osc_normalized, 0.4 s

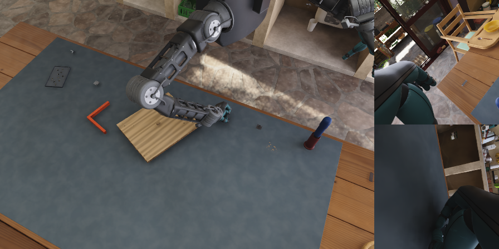R 182 -195 1, 43 42 -80, -70 72 0, 0, tips 18 38 106, 19 56 107, 7 44 66, -10 42 59. L 516 73 415, 0 0 -100, -100 0 0, 96, tips 15 12 123, 21 -106 124, 4 -106 125, -13 -107 122. Base. Camera 613 -894 1172, -39 38 -84, 70 72 0

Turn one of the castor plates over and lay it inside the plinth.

[-0.013, -0.013, 0.021, -0.377, 0.386, 0.001, 0.99, 0.000, 0.000, 0.000, 0.000, 0.000, 0.000, 0.000, 0.000, 0.000, 0.000, 0.000, 0.000, 0.000, 0.000, 0.000, 0.000, 0.000, 0.000, -1.00, 0.000, 0.000, 0.000, 0.000, 0.000, 0.000, 0.000, 0.000, 0.000, 0.000, 0.000, 0.000, 0.000, 0.000, 0.000]
